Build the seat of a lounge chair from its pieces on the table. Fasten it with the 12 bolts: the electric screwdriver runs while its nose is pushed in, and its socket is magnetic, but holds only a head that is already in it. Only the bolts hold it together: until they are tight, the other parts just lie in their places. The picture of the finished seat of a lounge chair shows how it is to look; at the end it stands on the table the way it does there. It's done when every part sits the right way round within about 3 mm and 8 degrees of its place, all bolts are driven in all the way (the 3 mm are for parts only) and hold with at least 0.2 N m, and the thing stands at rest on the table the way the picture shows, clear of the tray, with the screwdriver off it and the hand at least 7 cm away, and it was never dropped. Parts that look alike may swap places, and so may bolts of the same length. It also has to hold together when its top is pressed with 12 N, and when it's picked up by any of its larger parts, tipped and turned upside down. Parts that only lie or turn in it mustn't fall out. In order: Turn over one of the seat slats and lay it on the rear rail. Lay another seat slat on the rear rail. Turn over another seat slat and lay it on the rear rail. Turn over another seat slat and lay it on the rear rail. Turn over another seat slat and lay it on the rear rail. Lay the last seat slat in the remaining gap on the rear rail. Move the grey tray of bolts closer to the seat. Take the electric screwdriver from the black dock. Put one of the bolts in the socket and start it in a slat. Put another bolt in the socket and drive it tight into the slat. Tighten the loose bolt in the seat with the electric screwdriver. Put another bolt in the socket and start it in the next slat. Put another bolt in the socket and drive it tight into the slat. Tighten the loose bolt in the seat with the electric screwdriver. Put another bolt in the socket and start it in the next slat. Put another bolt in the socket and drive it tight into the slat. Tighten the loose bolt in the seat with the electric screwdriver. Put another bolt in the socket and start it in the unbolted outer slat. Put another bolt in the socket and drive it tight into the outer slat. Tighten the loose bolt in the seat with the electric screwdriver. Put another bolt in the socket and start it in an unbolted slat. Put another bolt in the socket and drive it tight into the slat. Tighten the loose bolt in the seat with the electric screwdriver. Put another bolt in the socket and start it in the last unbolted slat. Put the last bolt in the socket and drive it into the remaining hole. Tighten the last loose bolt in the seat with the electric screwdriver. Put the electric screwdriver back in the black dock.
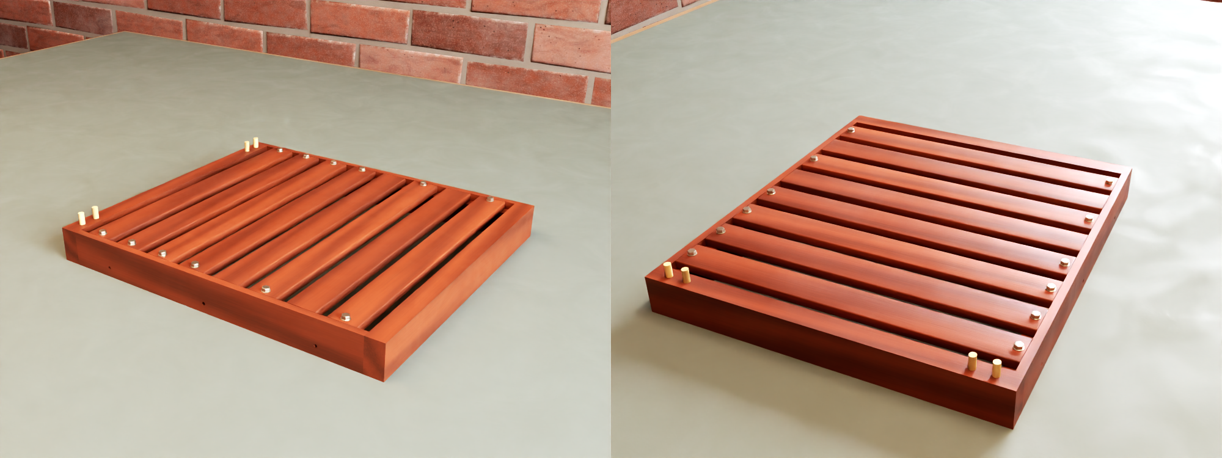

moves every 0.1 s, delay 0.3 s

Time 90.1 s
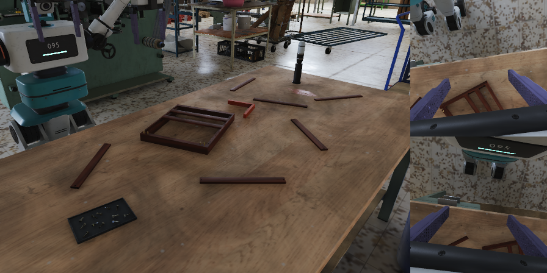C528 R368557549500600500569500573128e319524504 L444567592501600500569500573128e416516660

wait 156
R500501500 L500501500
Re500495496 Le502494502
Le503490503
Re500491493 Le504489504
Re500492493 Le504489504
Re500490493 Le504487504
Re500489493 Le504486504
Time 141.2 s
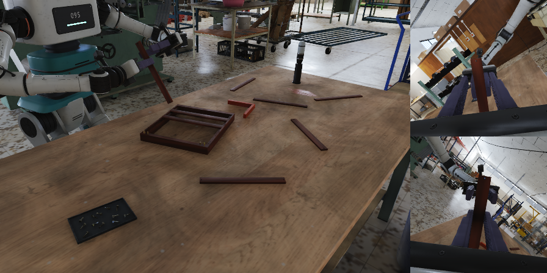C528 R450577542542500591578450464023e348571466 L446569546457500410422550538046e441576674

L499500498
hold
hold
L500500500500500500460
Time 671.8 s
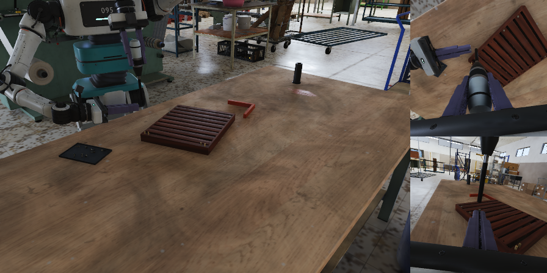C528 R439616525586510549550500413001e318596531 L443575525519594472586498550037e492510587

hold
hold
hold
hold
hold
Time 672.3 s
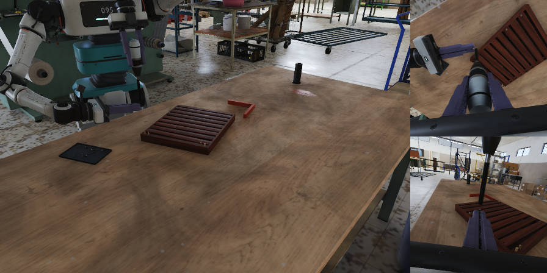C528 R440616525586511549550500413001e319596531 L443575524517594471586500550037e493510587

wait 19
L499499500
L497501499
L496502498
L496504498
L497504498
L498504499
L500504500
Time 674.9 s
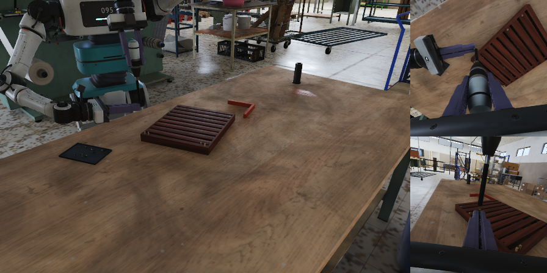C528 R440616525586511549550500413001e319596531 L442576524517594471586500550037e492511586

L500505501
L500506501
L500507501e500500500
L500507500
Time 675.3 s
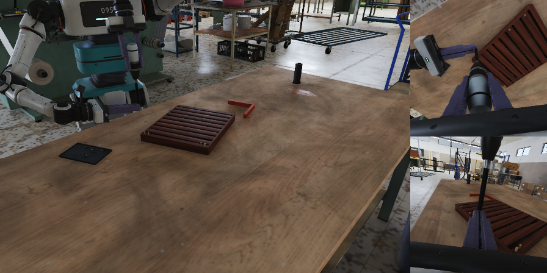C528 R440616525586511549550500413001e319596531 L441578523517594471586500550037e491512585

L500505501
L500503501
L500500501
L500499500
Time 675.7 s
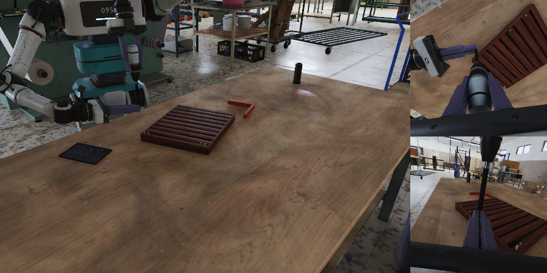C528 R440617525586512549550500413001e318596531 L441580523517594470586500550037e491512585

L500498500
L499498501
hold
hold
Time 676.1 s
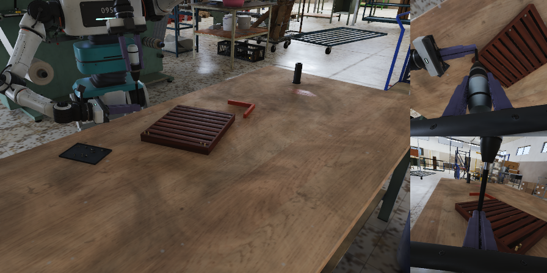C528 R440617525586512549550500413001e318596531 L441579523517594471586500551037e491511586

L500501500
hold
hold
hold
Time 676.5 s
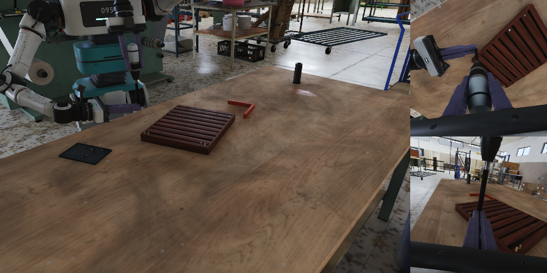C528 R440616525586511549550500413001e319596531 L441578523518594470586500550037e491511586

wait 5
L500499500
L500497500
L501496501
R500500500501500499500 L501495501
R499501500501500499500 L502493502
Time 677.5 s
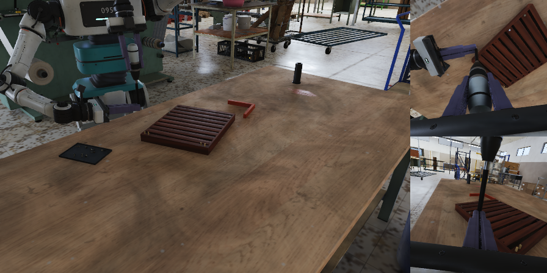C528 R440616525586511549550500413001e319596531 L441578523517594471586500550037e491511586

R499502500501500499500 L502493502
R499504500501500499500 L503493502
R499504499501500499500 L503493502
R500501500501500498500 L502496501
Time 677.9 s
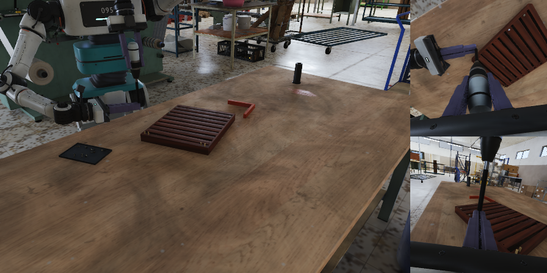C528 R440615525586508550550500413001e319597532 L441577524517594470586501550037e492511586

L502498501
hold
hold
hold
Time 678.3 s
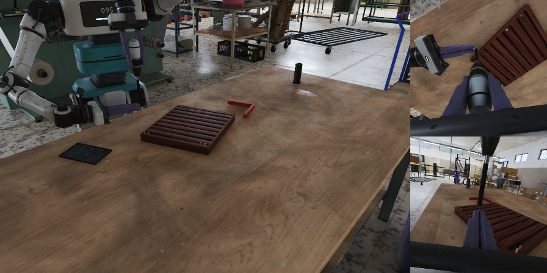C528 R440616525587505550550500413001e320598532 L443575524517594471586500550037e492510587

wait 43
L499499500
L498500499
L496502498
L496504498
L496504498
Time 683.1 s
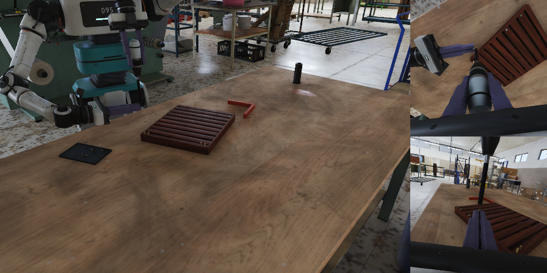C528 R440616525587505550550500413001e320598533 L443575524517594471586500550037e493510587

L498504499
L499504500
L500505500
L500505500
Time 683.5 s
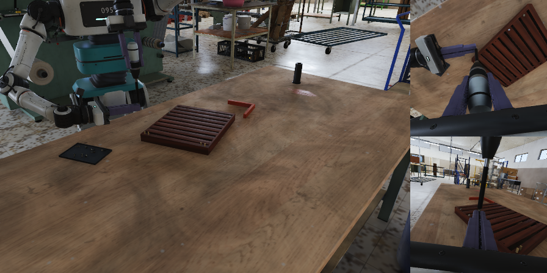C528 R440616525587505550550500413001e320598533 L441577523517594471586500550037e491511586

R500498501 L500505500
R500496501 L500505501
L500505501
R500496500501500498500
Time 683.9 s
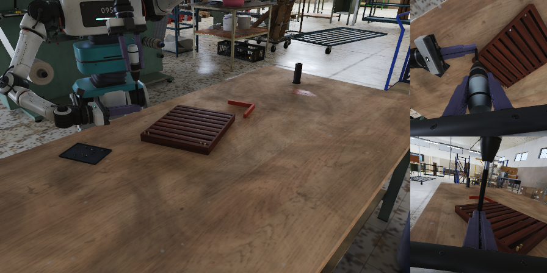C528 R440617525587506550550500413001e320598533 L441579523517594471586500550037e491512585

L500501500
L500498500
L500497501
L500498501
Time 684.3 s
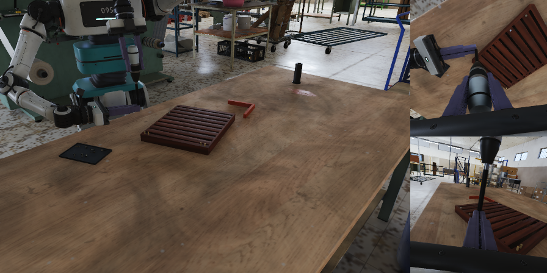C528 R440617525587506549549500413001e320598533 L441580523517594471586500550037e492512585

hold
hold
hold
hold
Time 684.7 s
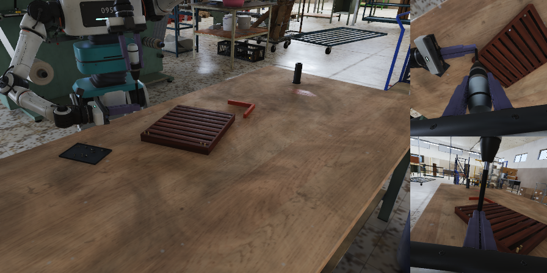C528 R440616525587505550550500413001e320598533 L441578523517594471586500550037e491511586

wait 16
R500499500500500500520
hold
hold
hold
R498502500 L499497499
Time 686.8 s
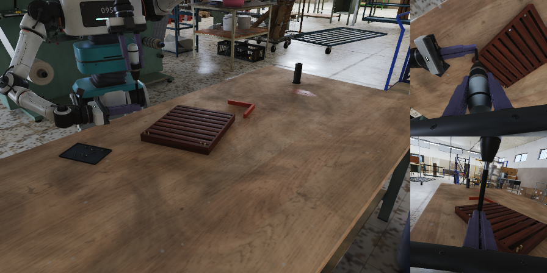C528 R440616525587506550550500413003e320598533 L441578523517594470586500550037e492511586

R496501499 L499495499
R493501496500500501500 L501493500
R488501494500500503500 L505491500
R483502491500500508489 L511491500
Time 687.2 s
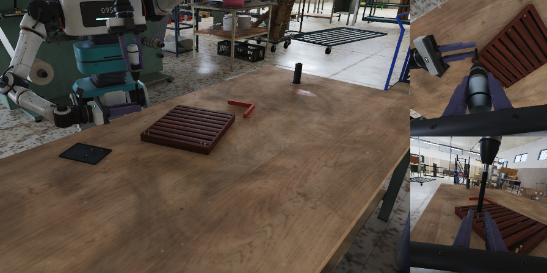C528 R440616525587505550550500413021e320598533 L441579523517594471586500550037e491512585

R479504488499501513500 L519493500
R477505486499502516500 L528496500
R477507485499502520500 L537500499
R476508485498503523500 L543504499
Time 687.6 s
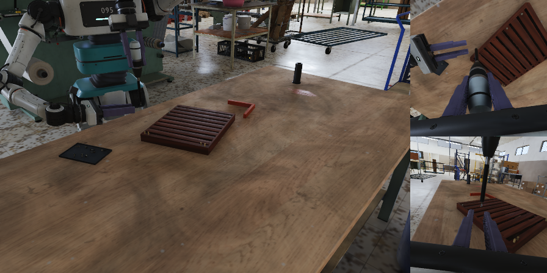C528 R434617522586513549549504413021e316595531 L444576523517594471586500550037e493511587

R475507485498504524500 L546506499e520507522
R474507485498505524500 L546505499
R474507485497505524500 L546504499500500499500
R474507485497506524500 L546505499
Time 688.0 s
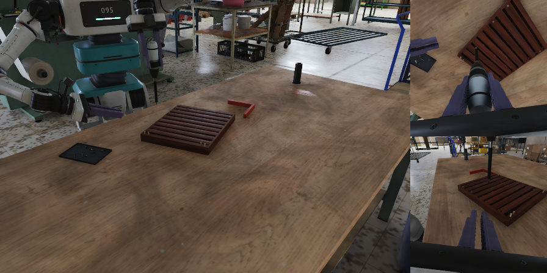C528 R423620515580540545542516411010e307584525 L461577523517594471586500550037e501514595

R473506485497507524500 L546506498
R472506485496508523500 L546506498
R472506484495508523500 L547505499
R472506483495509522500 L547505500
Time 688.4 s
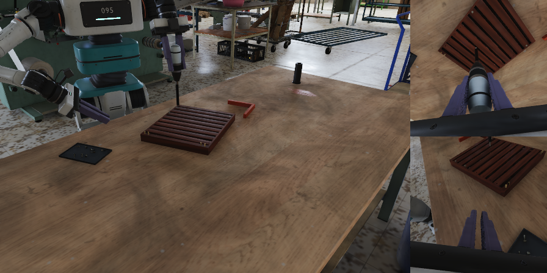C528 R412623508564568536526525407010e302572519 L481579522517594471587500550037e509518604

R473505483494509522500 L547505499
R472505484493509522500 L545506499
R473504484492510521500 L543506499
R474504484492510520500 L538507499e503504506
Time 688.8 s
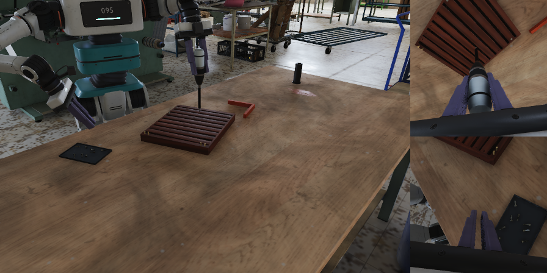C528 R401625502544587524508523403010e303565516 L499582522517594471587500550037e514522612

R476506485493509518500 L530509499
R480509488494507514500 L521511500
R485510491495505510500 L513512500
R491508495496504506500 L506509500
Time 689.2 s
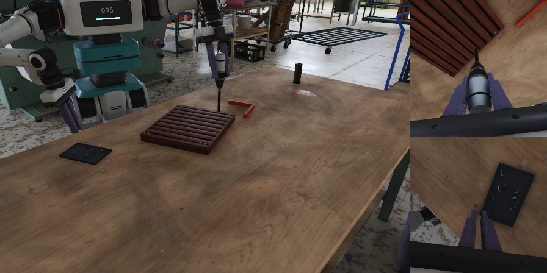C528 R388627494514599507486509401010e307561513 L520586521517594471587500550037e516526615

R496508498498502503500 L502506500
R499506500 L499503500
hold
hold
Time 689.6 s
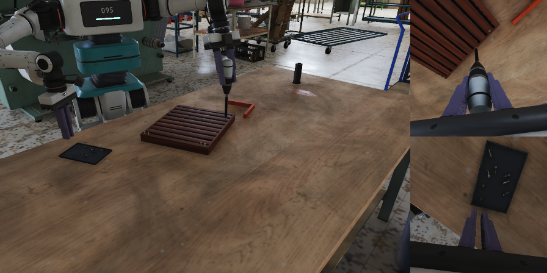C528 R382631490501600500477500403010e310561511 L525591521517594471587500550037e516528616

hold
hold
hold
R499500500
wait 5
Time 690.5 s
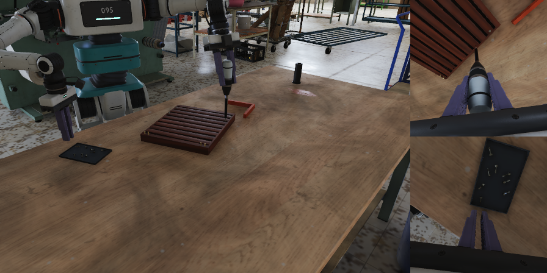C528 R382632490500600500477500403010e310562512 L525592521517594471586500550037e517529616

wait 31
R501500500500500502500 L500499501
R502501500501500505500 L499501502
R503502500502500509500 L499503503
R504503499503500513500e535500488 L499504503
R505504499504500517500 L499505502
R506503499504500519500 L499505501
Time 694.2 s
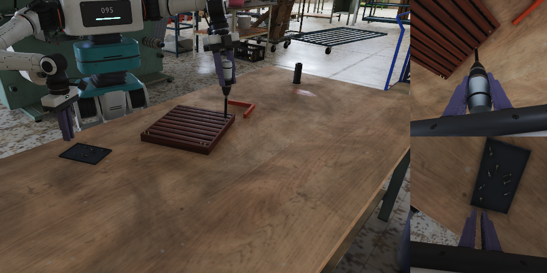C528 R382632490497600501477500403010e313562511 L525592522517594471586500550037e517529616

R506503499504500517500e548496494 L499504500
R505504499503500514500e540491496 L499503500
R503505499502500510500e530492498 L500503500
R502507500501500505500 L500502501
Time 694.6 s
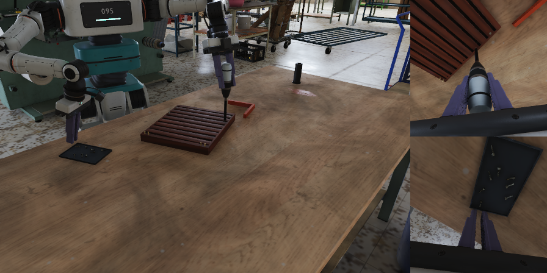C528 R384634490473596506477500403010e331563506 L524595522518594471586499550037e517530617

R501508499e506498500 L500501501
R500507500
R500503500
hold
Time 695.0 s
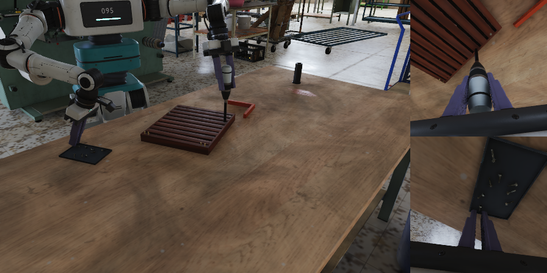C528 R386637489458590510477500403010e344560505 L524597522517594471586500550037e517531617

hold
R500500499500500500489 L500500500
hold
R500500500
hold
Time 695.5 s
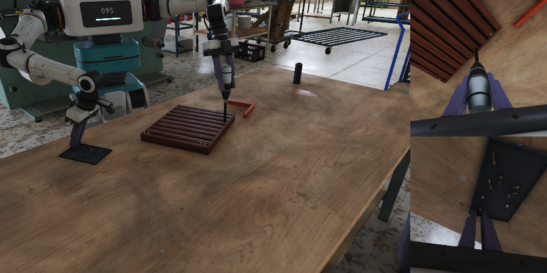C528 R386638489459591510477500403010e345560505 L524597523517594471586500550037e517531617

hold
hold
hold
hold
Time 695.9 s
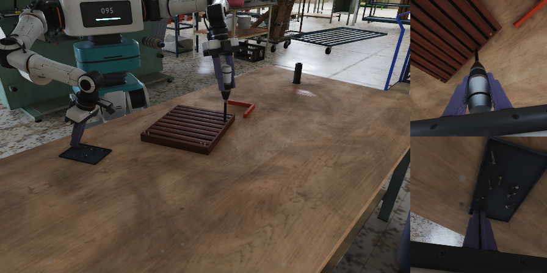C528 R386638489459591510477500403001e345560505 L524597522517594471586500550037e517531617

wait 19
R500499500
R500496500 L500501500
R500492500 L500503500
R501494499 L500505500
R502498498 L500506500
R503500497 L500506500
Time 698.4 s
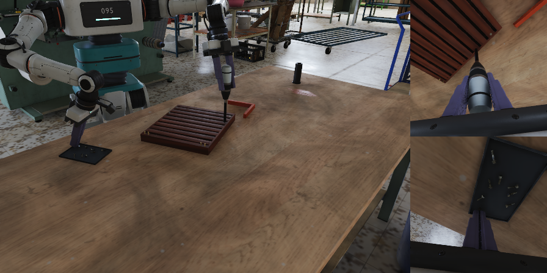C528 R386637489459591510477500403001e345560505 L524597522517594471586500550037e517531617

R504500496500499500500
R506501495 L500505500
R506501495
R504500496
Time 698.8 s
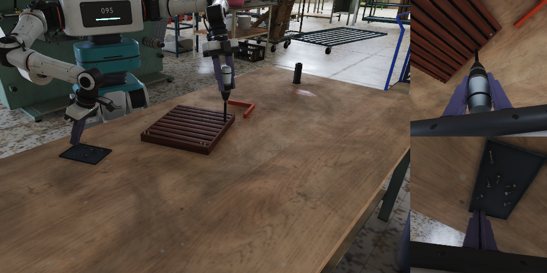C528 R387635489459591510477500403001e345559505 L524598522518594471586500550037e517531617

R503500497
R502503498
R501505499
R500505500
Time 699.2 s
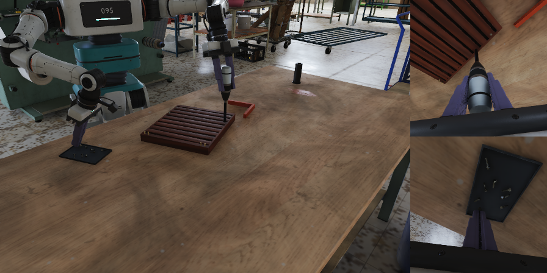C528 R389636487459591510478500402001e348559505 L524598522518594471586499550037e517531617

R500504500500500500515
R500503500500500500506
hold
hold
